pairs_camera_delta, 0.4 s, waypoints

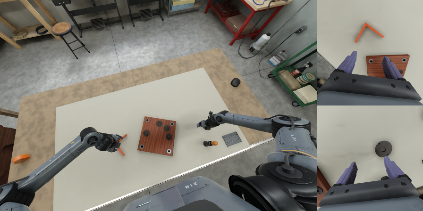R 396 186 947, -1 36 93, 99 11 -3, 80. L -286 268 747, 0 36 93, 38 -86 34, 76. Base. Camera 1023, 0 -36 -93

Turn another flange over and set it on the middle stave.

R: position x=-1 y=+0 z=+0 rotation rx=+0.0 ry=-0.1 rz=+0.0 | L: position x=-1 y=+0 z=+0 rotation rx=+0.0 ry=-0.1 rz=+0.0 | base forward=-10 left=-58 turn_left=-0.1
